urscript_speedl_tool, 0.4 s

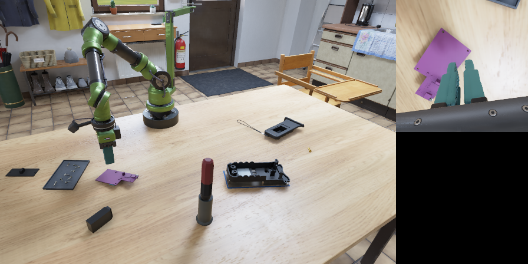R -287 524 679, -2 100 -1, -44 0 90, 12. Camera 584, 2 52 86, 100 -3 0

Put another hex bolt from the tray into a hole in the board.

speedl(in_tool([0.068, 0.053, -0.004, 0.10, -0.49, 1.21]), a=5)
rq_move(222)
